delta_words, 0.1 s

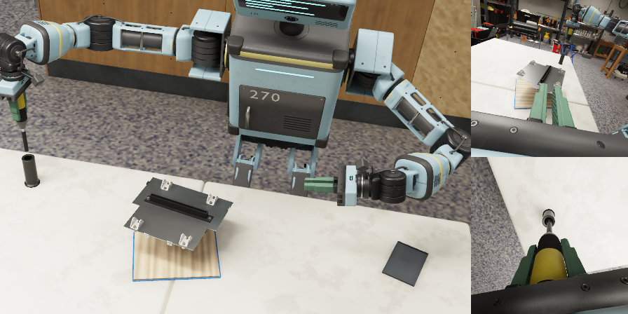R -561 1021 1499, 0 100 0, -17 0 -99, 35. L 262 994 1208, -97 17 16, 16 -1 99, 9. Base. Camera 1291, 4 60 80, 100 -7 0

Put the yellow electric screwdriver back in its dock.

R down 7 close 10 L right 0 open 1 B500500500
